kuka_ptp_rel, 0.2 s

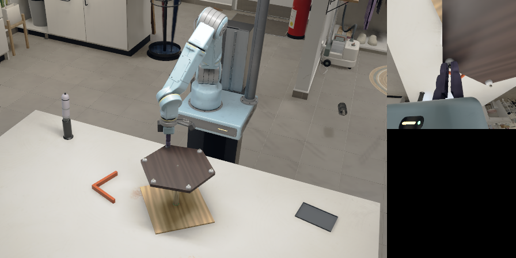R joints -22 33 -29 119 23 38 21, 503 -2 220, 4 3 -100, 88 47 5, 6. Torso joints 588. Base. Camera 1850 564 1266, -79 -27 -56, -36 93 6

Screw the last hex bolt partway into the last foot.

PTP_REL {A1 -6.48, A2 2.45, A3 -8.19, A4 -0.02, A5 5.19, A6 2.71, A7 17.16}
GRIP(0.2)
